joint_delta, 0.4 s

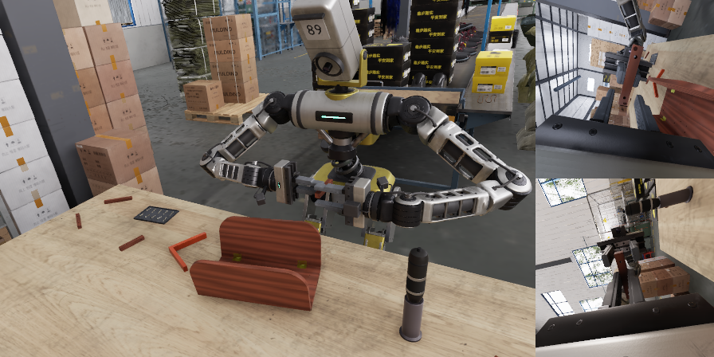R joints 41 43 -59 122 -58 25 -152, 346 46 1020, 3 100 0, 1 0 -100, 12. L joints 37 56 -47 113 -32 47 -173, 380 64 1019, -2 -100 0, 0 0 -100, 36. Torso joints 384. Base. Camera 1119 385 1462, -76 -49 -43, -50 86 -10

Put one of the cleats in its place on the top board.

R501500499500499499502488 L471510540495501528501500 B500500500
